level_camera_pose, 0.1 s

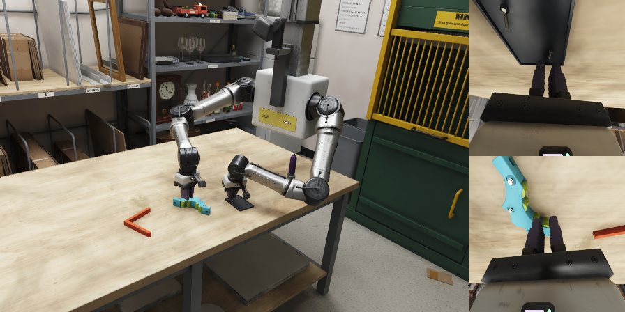R -141 758 1344, 0 100 0, -63 1 -78, 13. L 42 803 1462, -11 94 33, -94 1 -35, 11. Base. Camera 834, 3 39 92, 100 -7 0
R465690586500600500437501422013 L511701615489594533406501465011 B500500500

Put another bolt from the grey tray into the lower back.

L511702615489594533406501466011
